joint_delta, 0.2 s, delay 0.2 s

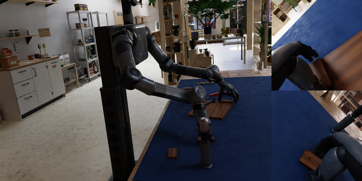R joints 18 53 -51 90 17 -84 122, 511 -404 16, 0 0 -100, 23 -97 0, 45, tips 17 16 124, 26 77 125, 6 78 124, -13 40 67. L joints 24 18 -32 74 18 -51 19, 643 134 29, -2 -1 -100, -96 27 2, 90, tips 17 6 124, 28 -100 125, 6 -100 125, -13 -41 67. Torso joints 728. Base. Camera 549 -1536 576, -30 92 -25, 95 28 -11

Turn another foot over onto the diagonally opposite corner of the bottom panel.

R501499500498501501499485t500508500i500492500m500492500r500500500 L500500500500500500500501t500500500i500500500m500500500r500500499
